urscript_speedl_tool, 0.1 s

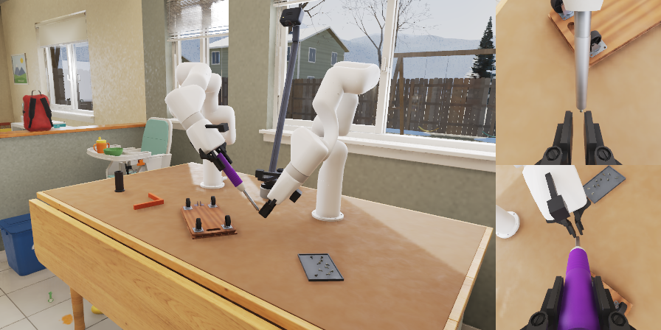R -82 240 1148, 60 78 -16, -52 23 -82, 31. L 71 391 1105, -56 82 14, 25 1 97, 12. Camera 500, 0 21 98, 100 -2 0

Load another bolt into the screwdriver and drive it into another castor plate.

speedl(in_tool([-0.014, -0.018, -0.035, -0.11, -0.04, 0.10]), a=5) # right
rq_move(255) # right
speedl(in_tool([-0.077, -0.026, -0.032, 0.10, -0.03, -0.20]), a=5) # left
rq_move(221) # left
